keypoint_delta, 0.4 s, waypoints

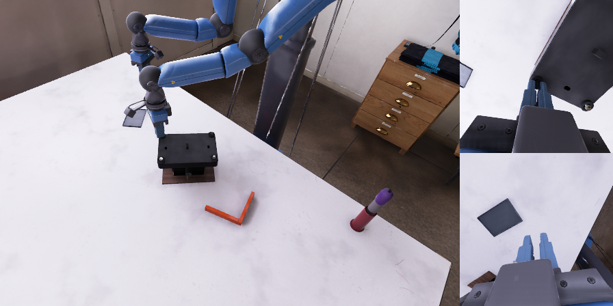R -291 687 1001, 0 100 0, 34 0 94, 15. L -188 712 704, 0 100 0, 42 0 -91, 7. Base. Camera 835, 7 75 66, 100 -9 0

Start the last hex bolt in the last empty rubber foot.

R500500500 L500500500506501486494501513 B500500500
